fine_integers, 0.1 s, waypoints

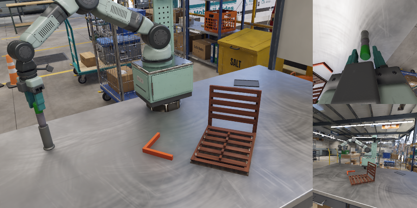R 85 -622 204, 0 1 -100, -87 -49 0, 46. Camera 1164 -625 656, -80 40 -44, 47 88 -6
8540,-62201,20357,-27092,15798,72,4574

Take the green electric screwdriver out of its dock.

8540,-62201,17557,-27081,15850,62,4174
